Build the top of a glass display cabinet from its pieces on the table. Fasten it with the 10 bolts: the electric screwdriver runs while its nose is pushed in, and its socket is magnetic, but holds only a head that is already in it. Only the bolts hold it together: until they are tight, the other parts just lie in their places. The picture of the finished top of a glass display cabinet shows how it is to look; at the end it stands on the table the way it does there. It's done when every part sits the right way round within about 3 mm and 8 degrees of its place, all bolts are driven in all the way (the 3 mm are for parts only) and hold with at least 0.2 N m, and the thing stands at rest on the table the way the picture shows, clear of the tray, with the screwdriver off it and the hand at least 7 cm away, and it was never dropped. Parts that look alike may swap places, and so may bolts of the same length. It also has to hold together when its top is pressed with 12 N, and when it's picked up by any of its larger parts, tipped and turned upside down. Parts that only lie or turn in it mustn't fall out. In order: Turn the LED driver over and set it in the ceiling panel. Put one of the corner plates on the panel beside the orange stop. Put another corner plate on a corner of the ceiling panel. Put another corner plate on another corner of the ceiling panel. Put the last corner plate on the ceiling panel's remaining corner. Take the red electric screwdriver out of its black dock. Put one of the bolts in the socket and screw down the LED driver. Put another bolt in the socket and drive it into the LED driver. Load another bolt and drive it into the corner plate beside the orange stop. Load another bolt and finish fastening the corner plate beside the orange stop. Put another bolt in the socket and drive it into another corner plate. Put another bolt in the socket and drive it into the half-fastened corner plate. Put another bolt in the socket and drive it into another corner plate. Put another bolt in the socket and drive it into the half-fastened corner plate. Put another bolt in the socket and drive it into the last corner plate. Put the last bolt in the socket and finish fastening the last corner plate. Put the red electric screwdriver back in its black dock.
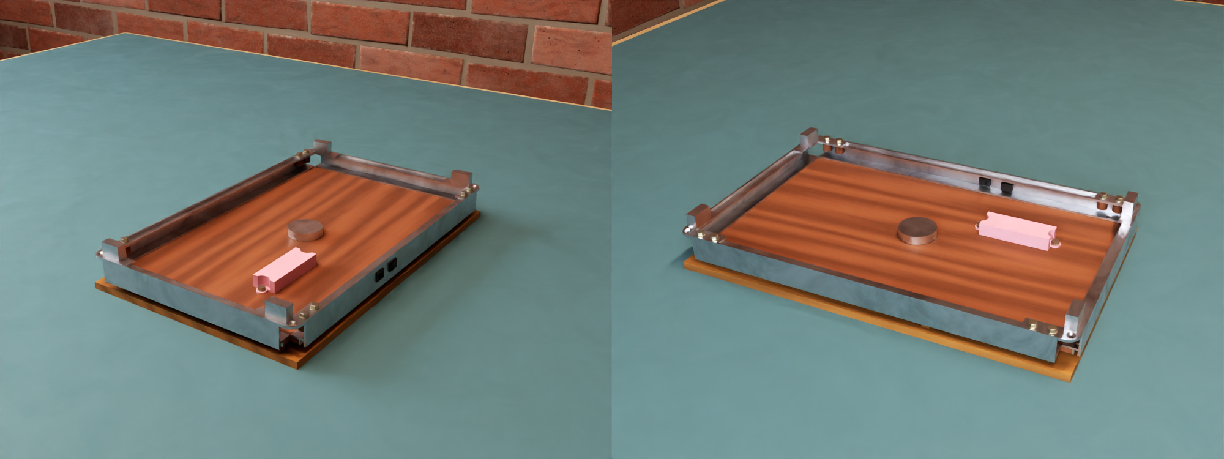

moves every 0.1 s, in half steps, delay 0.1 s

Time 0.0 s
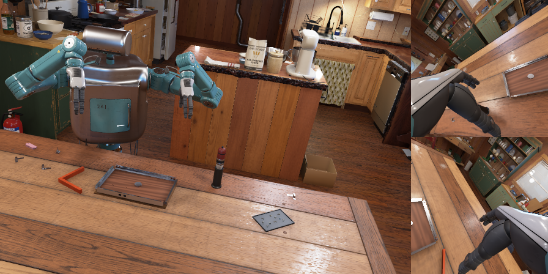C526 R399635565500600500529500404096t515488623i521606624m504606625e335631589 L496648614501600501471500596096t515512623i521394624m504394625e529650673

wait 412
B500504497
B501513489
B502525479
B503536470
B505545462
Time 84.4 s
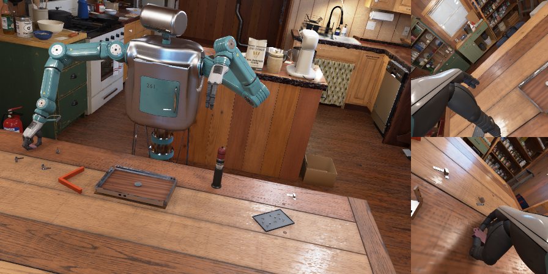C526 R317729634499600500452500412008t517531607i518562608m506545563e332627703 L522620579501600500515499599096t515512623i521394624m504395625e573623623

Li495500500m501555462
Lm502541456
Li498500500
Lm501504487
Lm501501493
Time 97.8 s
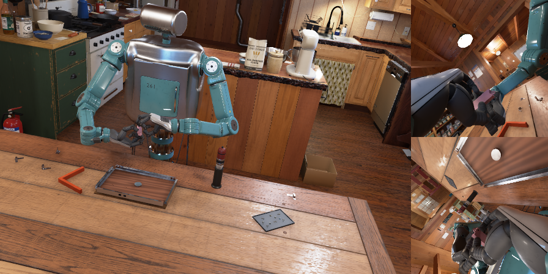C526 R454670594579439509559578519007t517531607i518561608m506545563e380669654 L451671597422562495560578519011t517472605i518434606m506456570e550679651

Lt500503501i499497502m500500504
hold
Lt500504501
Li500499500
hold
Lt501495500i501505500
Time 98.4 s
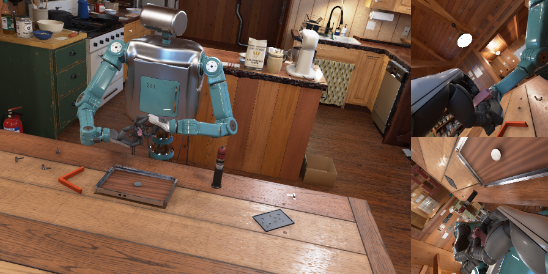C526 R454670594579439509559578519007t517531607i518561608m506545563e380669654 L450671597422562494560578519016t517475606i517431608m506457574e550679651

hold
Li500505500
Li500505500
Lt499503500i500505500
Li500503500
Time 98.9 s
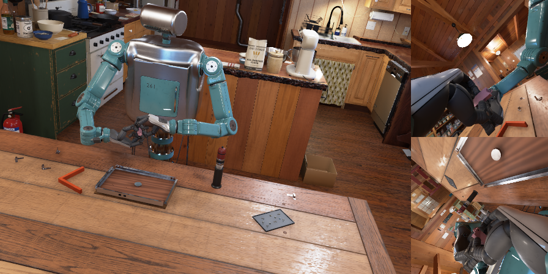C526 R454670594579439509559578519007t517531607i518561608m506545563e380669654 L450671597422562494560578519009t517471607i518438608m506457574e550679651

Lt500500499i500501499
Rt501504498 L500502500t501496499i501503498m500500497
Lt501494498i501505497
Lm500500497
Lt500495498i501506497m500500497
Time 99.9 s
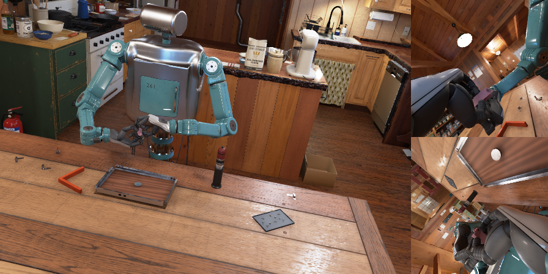C526 R454670594579439509559578519008t517531607i518562608m506545563e380669654 L450671597422562494560578519007t518469606i518438608m506456567e550679651

Rt500497501i500502500 Lm500500497
Rt500496501i500503500 Lm500499498
Rt499492501i499508500m500499504 Lm500499498
Rt499494498i499508499m500500506
Rt500496498m500500506
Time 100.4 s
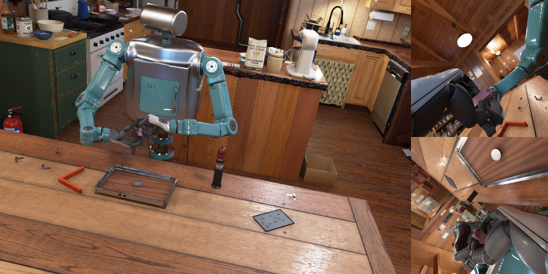C526 R454670594579439509559578519018t517524608i517568608m506544565e380669654 L450671597422562494560578519008t518469606i518438608m506455563e550679651

Rt500499499m500500506
Rm500499505
Rm500499504
hold
hold
hold
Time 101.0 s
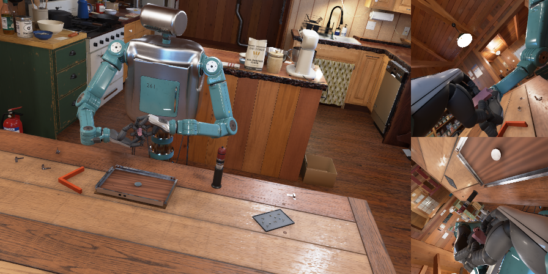C526 R454670594579439509559578519021t516521607i517572607m506543574e380669654 L450671597422562494560578519008t518469606i518438608m506455563e550679651

hold
hold
hold
Lt499496498
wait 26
R489508499499500501500 L502502496503498497500
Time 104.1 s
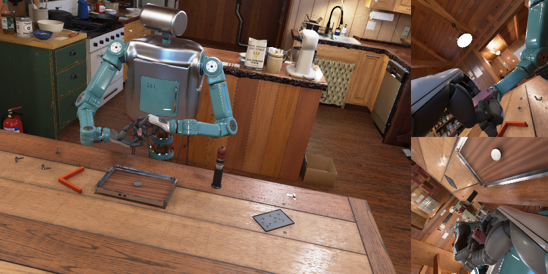C526 R454670594579439509559578519021t516521607i517572607m506543574e380669654 L450671597422562494560578519008t517469606i518438608m506455563e550679651

R466522498496498501500 L506504486510494491500
R445528499485494508500 L501516475518488481500
R433522501471488516500 L492532461527482470500
R426508502454480523500 L481550452533474462500e475488458
R423496505440472532500 L473562446533466456500
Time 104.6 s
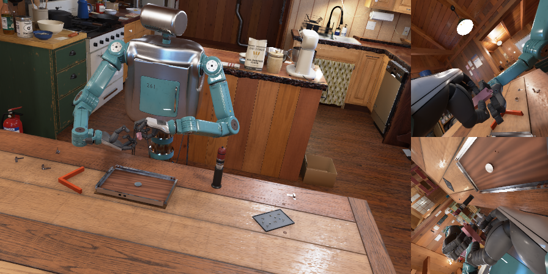C526 R442675594582448523551585510021t516521607i517572607m506543574e375664651 L450677591434575498569563536008t517469606i518438608m506455563e549675643

R422484506432468538500 L466570444532458455500
R423478507426466540500 L465572446528454453500
R427478509424464541500 L463572450524448452500e407496471
R429480508424464541500 L464572454518442451500e401488471
R432480508423466540500 L465572456514438455500
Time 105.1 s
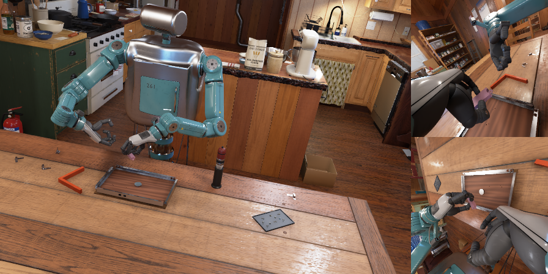C526 R421673597577507564523590462021t516521607i517572607m506543574e363649648 L442696577470595501563519576007t517469606i518438608m506455563e527674634

R433480509424466539500e440456530 L468572462509438459500
R433480509426466540500 L472568472506444468500e407472487
R433480509426464543500 L480562481501454475500e433464480
R436482509427466542500 L489556485501468483500e456470481
R439484510429466537500 L493550495500484492500e475480487
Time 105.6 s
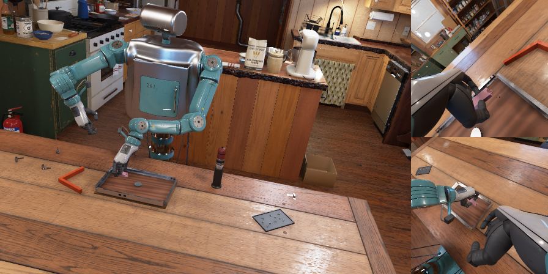C526 R404671599545568557515558420021t516521607i517572607m506543574e350641656 L437713569497600500525500597007t517469606i518438608m506455563e507669631

R443488511433468536500 L497538500500494497500
R450490510440472532500
R458492511448476529500
R464494508456478523500
R476496506469484517500
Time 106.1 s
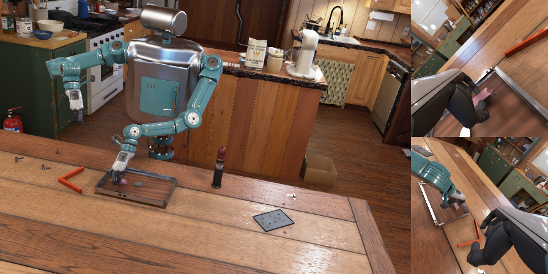C526 R387668600504599509531508405021t516521607i517572607m506543574e336634678 L436720568501600501518499598007t517469606i518438608m506455563e504666630

R490498504
R499500501
hold
R500500500500500500500
hold
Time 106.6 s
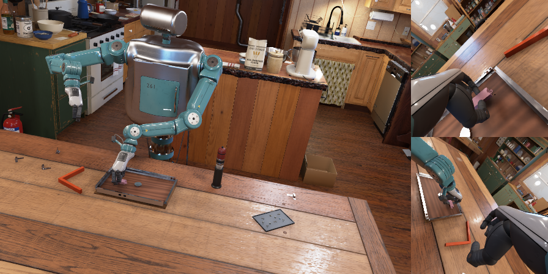C526 R385668600499600500535501407021t516521607i517572607m506543574e335633681 L436720568501600501518499598007t517469606i518438608m506455563e504666630

hold
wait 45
L500502500
L503504500500500503500e509498495
L503506500498500504500
L503508500500500506500e515498492
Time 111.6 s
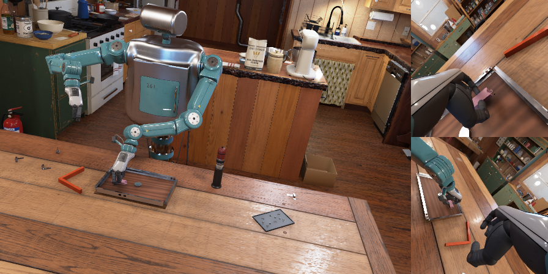C526 R385667600499600500536500407021t516521607i517572607m506543574e335633681 L436721568500600500518500598007t517469606i518438608m506455563e505666629

L503510500500500506500
L501508499e509496492
L501508499500500503500
L500508497e505494493
L500510500
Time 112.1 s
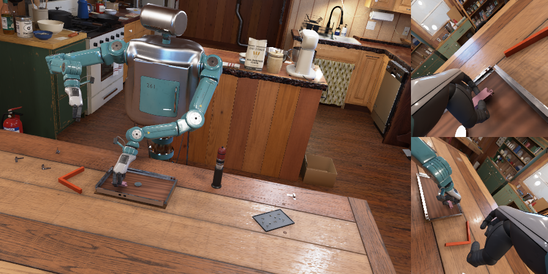C526 R385668600499600500536500407021t516521607i517572607m506543574e335633681 L436723568496600500518501598007t517469606i518438608m506455563e507665628

L500508500e502494493
L499506501
Le503492492
L500504500
L500504500
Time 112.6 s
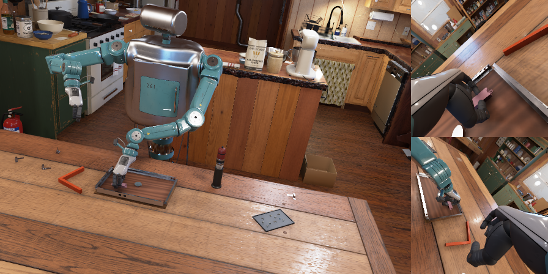C526 R385667600499600500536500407021t516521607i517572607m506543574e335633681 L436724568496600500518501598007t517469606i518438608m506455563e508664626

L499504501i501506498
L500498500
hold
hold
Li501507497
hold
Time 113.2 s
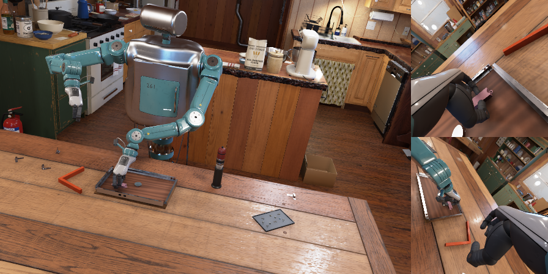C526 R385667600499600500536500407021t516521607i517572607m506543574e335633681 L436725568496600500518501598007t517469606i518438608m506455563e508664626

hold
Li501506497
hold
L500502500
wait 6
Lt500498499i500503499
Lt499500500i500501500
Lt500501500i500499500
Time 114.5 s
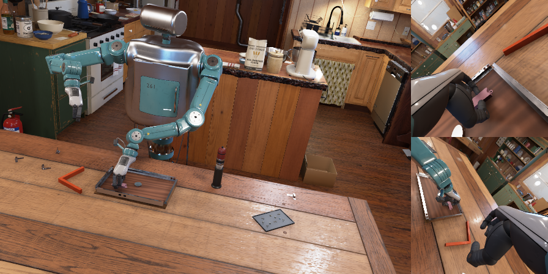C526 R385667600499600500536500407021t516521607i517572607m506543574e335633681 L436725568496600500518501598007t517469606i518438609m506455563e508664626

Lt500502500i500498500
Lt500503501i500498500
Lt500504501i500497500
Lt499508500i499492499m500501504
Lt500506499m500502507
Lt500503499m500502507
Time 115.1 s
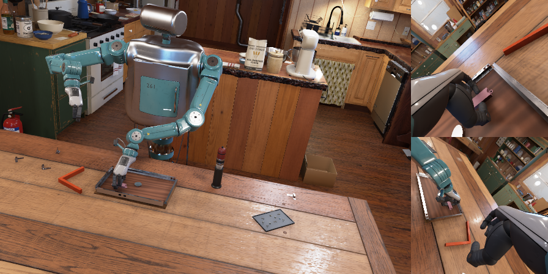C526 R385667600499600500536500407021t516521607i517572607m506543574e335633681 L436725568496600500518501598018t516476607i517431608m506456565e508664626

Lm500500506
Lm500499505
hold
hold
hold
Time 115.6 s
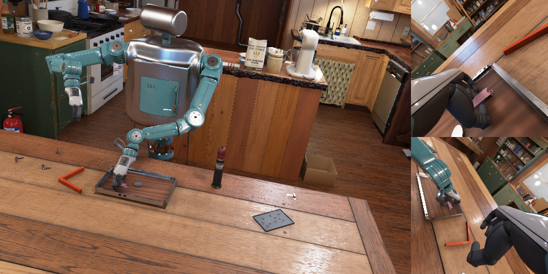C526 R385667600499600500536500407021t516521607i517572607m506543574e335633681 L436725568496600500518501598020t517478606i517428608m506457574e508664626

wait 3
L501488499
L504472499
L514468498
L526472496
L533476495
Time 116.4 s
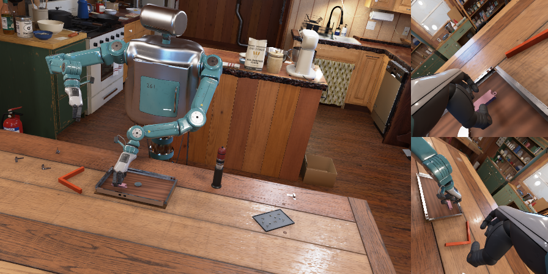C526 R385667600499600500536500407021t516521607i517572607m506543574e335633681 L438720568496600500518501598020t517478606i517428608m506456574e510664625

L536480495
L534486493
L532490493
L520496495
hold
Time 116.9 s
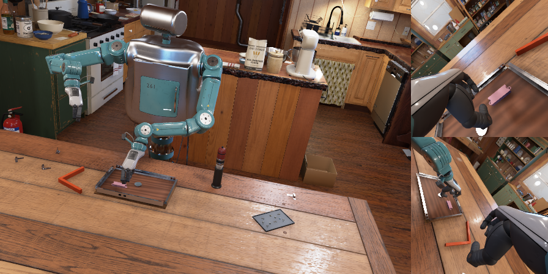C526 R385667600499600500536500407021t516521607i517572607m506543574e335633681 L446716566496600500518501598020t517478606i517428608m506456574e519664624

L500500500
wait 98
Lt500501501i500499502
Lt501505509i499493510
Lt501517516i498480516
Lt501527515i499473513
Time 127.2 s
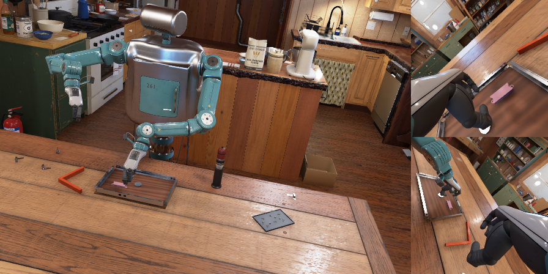C526 R385667600499600500536500407021t516521607i517572607m506543574e335633681 L447715566496600500518501598023t517479609i516426612m506456574e520664624

Lt498528508i500479506
Lt499517502
Lt498507500i500495499
Lt499503499i500497499
hold
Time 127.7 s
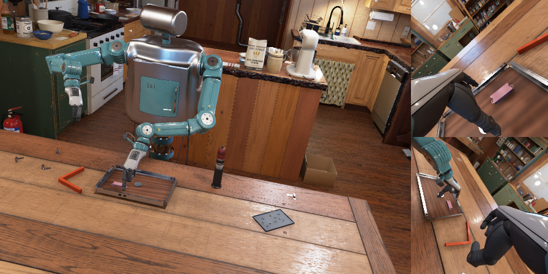C526 R385667600499600500536500407021t516521607i517572607m506543574e335633681 L447715566496600500518501598069t516511624i515397625m506456574e520664624

hold
hold
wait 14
L506492500500496500500t500490502i500505502
L518474500500492500500t500484502i500510502
L537464499501484501500t500484501i500511501
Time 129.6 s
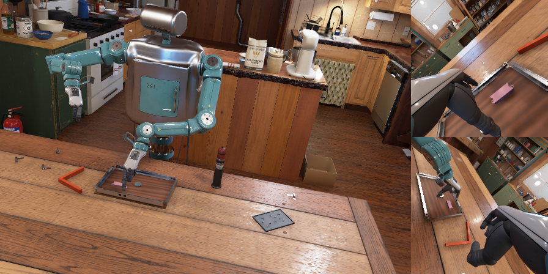C526 R385668600499600500536500407021t516521607i517572607m506543574e335633681 L448715566496600500517501599069t516510623i515395624m506456574e520664624

L560466497503476500500t500489500i500512500e540494494
L580474493504468499500t499490500i500510500
L595480489504462499500t499488500i500512500
L604484490504458499500t500487500i500512500
L607486490503458497500t500490500i500511500
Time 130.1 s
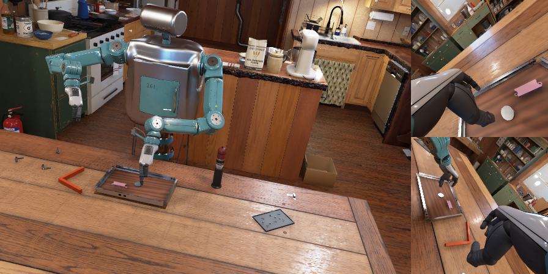C526 R385668600499600500536500407021t516521607i517572607m506543574e335633681 L467707565496600501489498599035t515487625i515417626m506456574e534664624

L607486487503462497500t500491500i500512500e552492504
L607488484503464497500t500492500i500512500
L608486486503464497500t500500499i500503499
L607490493503464497500t501494498i501507498m500500499
L607492493503466497500t501490498i501511498m500500497
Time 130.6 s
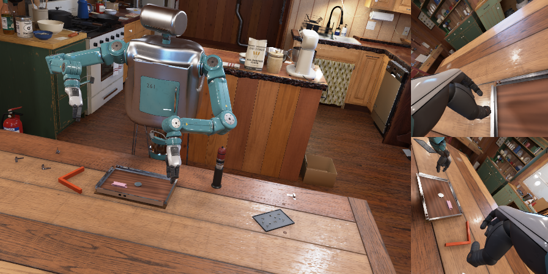C526 R385667600499600500536500407021t516521607i517572607m506543574e335633681 L493703562496600502458496591017t515476625i515431625m506456574e545663626

L608492494503468497500t501489498i501511498e553486514
L611492497500470497500m500500497
L610496500500470497500t499504502i499494502m500500502
L609500504501470499500
L606500507501472499500t499506502
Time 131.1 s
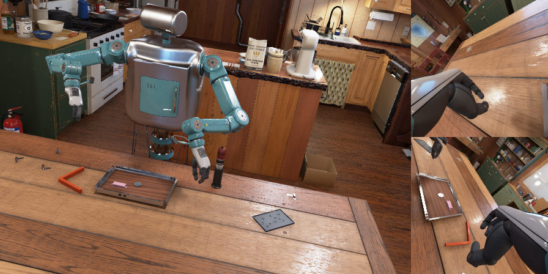C526 R385667600499600500536500407021t516521607i517572607m506543574e335633681 L525701561497600503432496573006t516469624i516438625m506457572e562660632

L604498508500472497500m500500502e548482524
L601500511500474497500t500501500
L603502512500474497500
L603504515501474499500
L603504515501476499500
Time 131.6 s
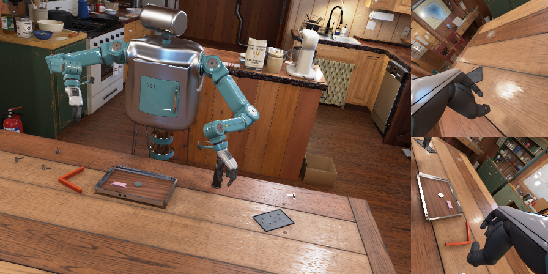C526 R385667600499600500536500407021t516521607i517572607m506543574e335633681 L550702563498600502417497556012t515472625i515434626m506457574e571656638

L601504519500476497500
L602508524500478497500e541474530
L605510529500478497500
L605510532499478499500
L600510531499480499500
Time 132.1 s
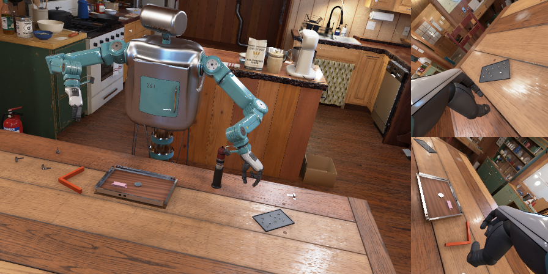C526 R385668600499600500536500407021t516521607i517572607m506543574e335633681 L580704570499600503406498535012t515472624i515434626m506457574e584649648

L599510532499480499500
L599512535501480499500
L599514538501480499500
L598518540499482499500
L597520542499482499500
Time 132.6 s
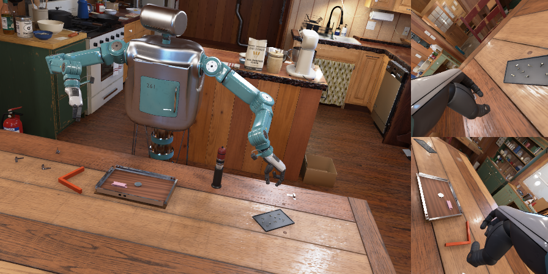C526 R385667600499600500536500407021t516521607i517572607m506543574e335633681 L606707579499600502401499517012t515472624i515434626m506457574e591643656

L594518542499484499500e516474518
L587518540499486499500
L575520535499488499500
L554526527500490500500
L535530517501494499500
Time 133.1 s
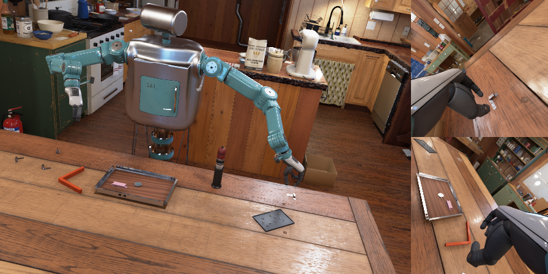C526 R385668600499600500536500407021t516521607i517572607m506543574e335633681 L629713589499600501400499504012t515472624i515434626m506457574e593640659

L518528511500496497500
L507516505
L501504501
L497502500500500500500
hold
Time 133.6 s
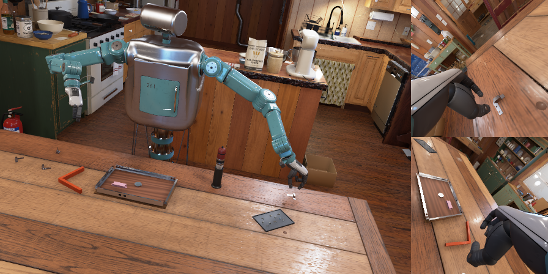C526 R385667600499600500536500407021t516521607i517572607m506543574e335633681 L633717591500600501400500502012t515472624i515434626m506457574e592642659

L500500500
hold
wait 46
L500502497
L499504493
L499506490
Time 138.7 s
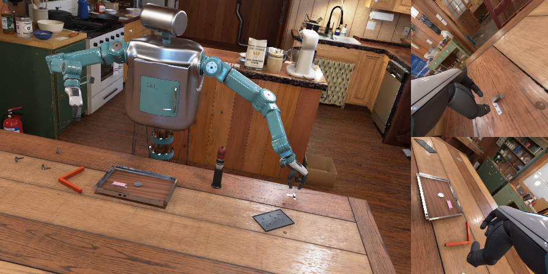C526 R385667600499600500536500407021t516521607i517572607m506543574e335633681 L632717590500600501400500502012t515472624i515434626m506457574e591643658

L499506490
L499506490
L499508493
L500506492
L500506492
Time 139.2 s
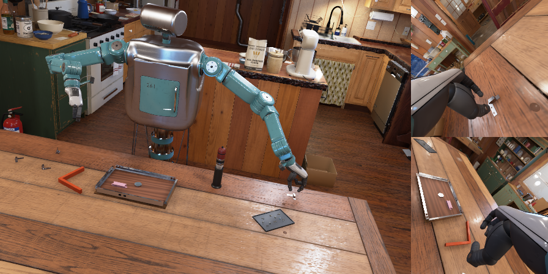C526 R385667600499600500536500407021t516521607i517572607m506543574e335633681 L632719588500600501400500502012t515472624i515434626m506457574e589645655

L498508491
L498510491
L502510493
L500510494
L500508497
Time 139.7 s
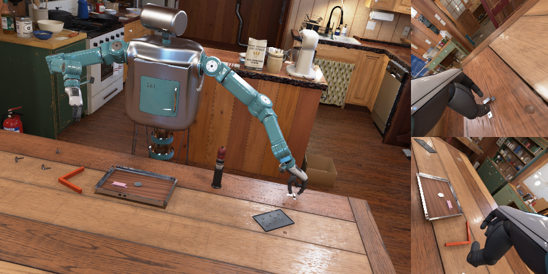C526 R385667600499600500536500407021t516521607i517572607m506543574e335633681 L632722586500600501400500502012t515472624i515434626m506457574e587648653

L500508497
L500508497
L500508497
L499508499500502500500
L500508500
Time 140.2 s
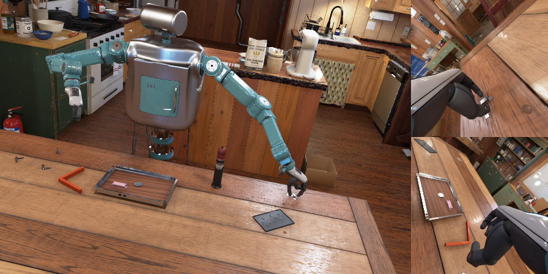C526 R385667600499600500536500407021t516521607i517572607m506543574e335633681 L632723585500600501400500502012t515472624i515434626m506457574e586649652

L500506500
L500504500
L500504500
L500504500
L500506500
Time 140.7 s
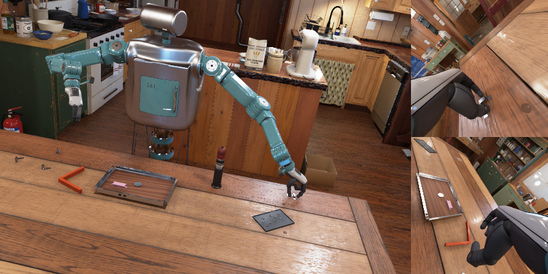C526 R384667600499600500536500407021t516521607i517572607m506543574e335633681 L632725585500600501400500502012t515473625i515434626m506457574e585650651

L500500500
Li499499500
hold
Li500499500
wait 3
Lt500498500i500502500
L497498500t501494499i501506499m500500498
Lt501492498i501507498m500500497
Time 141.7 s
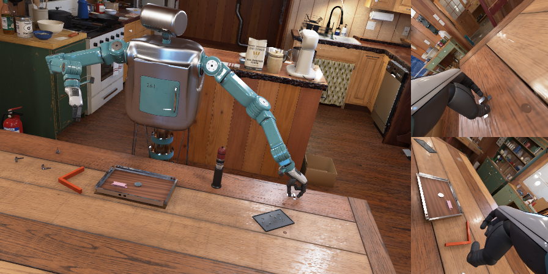C526 R385667600499600500536500407021t516521607i517572607m506543574e335633681 L632725585500600501400500502011t515472624i515434626m506457574e585650651

L500498500t500499500i499500500m500500501
Lt500503501i499497501m500500502
hold
Lt500502500
hold
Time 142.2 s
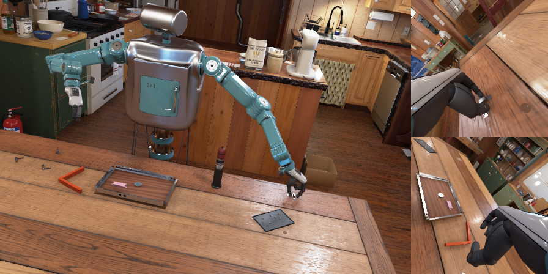C526 R385667600499600500536500407021t516521607i517572607m506543574e335633681 L632724585500600501400500502009t515470624i515436626m506457574e585649651

Lt499496500i500504500
Lt500495500i501506500
hold
Lt500495500i501506500
Lt500496500i500506500
Lt500496500i500506500
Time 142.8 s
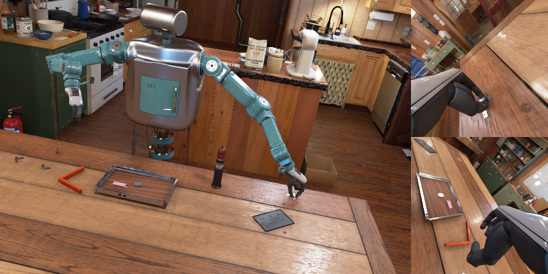C526 R385667600499600500536500407021t516521607i517572607m506543574e335633681 L632724585500600501400500502000t515465624i516443626m506457574e585649651

Lt500499500i500503499
Lt500495498i501506497m500500498
Lt500493498i501507497m500500497
Lt500492498i501508498m500500497
Lt501492498m500500497
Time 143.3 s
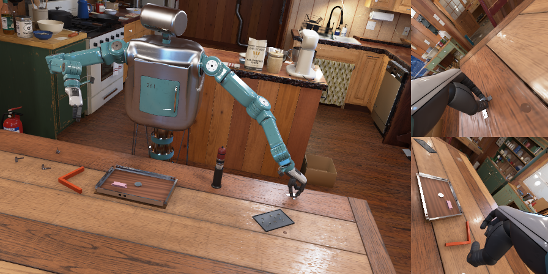C526 R385667600499600500536500407021t516521607i517572607m506543574e335633681 L632724585500600501400500502000t515463624i516445626m506456572e585649651

Lt501493498m500500497
Lm500500497
Lm500500497
Lm500500497
Lm500500497
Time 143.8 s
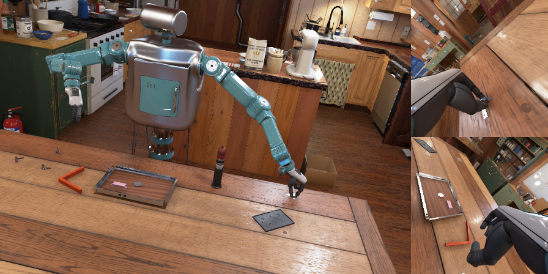C526 R385667600499600500536500407021t516521607i517572607m506543574e335633681 L632724585500600501400500502000t515463625i516445626m507456568e585649651

hold
Lm500499498
hold
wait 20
L493484495500502500500
L485460489500506500500
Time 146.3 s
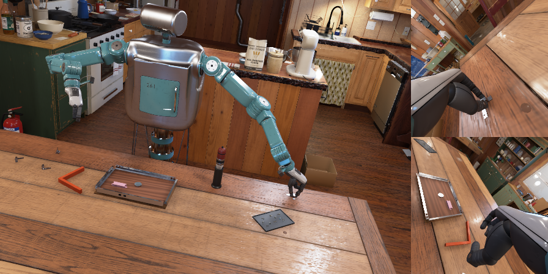C526 R385667600499600500536500407021t516521607i517572607m506543574e335633681 L632724585500600501400500502000t515463625i516445626m507455564e585649651

L471446483500512500500
L453444478501520501500
L435448470503526500500
L425450462503530500500
L418454460501534501500
